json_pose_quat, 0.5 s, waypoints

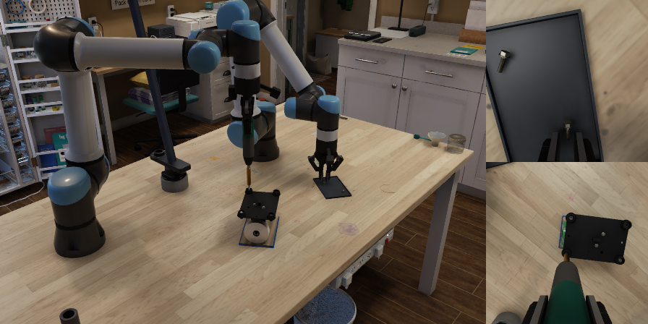R 356 26 334, 0 0 -100, 65 -76 0, 35. L 399 388 37, 0 0 -100, -72 -69 0, 13. Camera 1244 -912 855, -62 64 -45, 72 69 -2
{"right": {"position": [0.356, 0.026, 0.334], "rotation": [0.000, 0.937, 0.348, 0.001], "gripper": 0.035}, "left": {"position": [0.399, 0.388, 0.037], "rotation": [0.000, 0.920, -0.392, -0.001], "gripper": 0.013}}

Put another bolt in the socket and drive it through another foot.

{"right": {"position": [0.355, 0.025, 0.330], "rotation": [-0.001, 0.937, 0.348, 0.001], "gripper": 0.025}, "left": {"position": [0.398, 0.388, 0.029]}}
